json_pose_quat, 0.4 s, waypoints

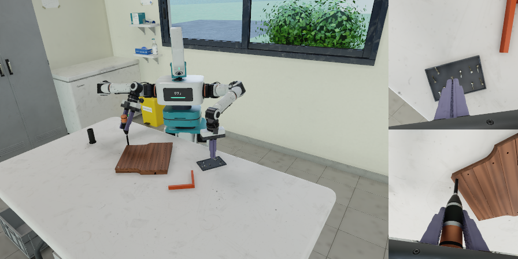R 460 -283 163, 46 -27 -85, 50 86 0, 36. L 574 268 54, 1 -1 -100, 40 -92 1, 2. Base. Camera 1914 384 875, -89 -14 -44, -14 99 -4
{"right": {"position": [0.460, -0.283, 0.163], "rotation": [0.267, 0.250, 0.928, -0.075], "gripper": 0.036}, "left": {"position": [0.574, 0.268, 0.054], "rotation": [0.007, 0.979, 0.204, 0.002], "gripper": 0.002}, "base": [0.000, 0.000, 0.000]}

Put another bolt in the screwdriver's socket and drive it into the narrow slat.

{"right": {"position": [0.461, -0.282, 0.160], "rotation": [0.269, 0.250, 0.927, -0.072], "gripper": 0.000}, "left": {"position": [0.574, 0.268, 0.076], "rotation": [0.003, 0.979, 0.204, -0.003], "gripper": 0.000}}
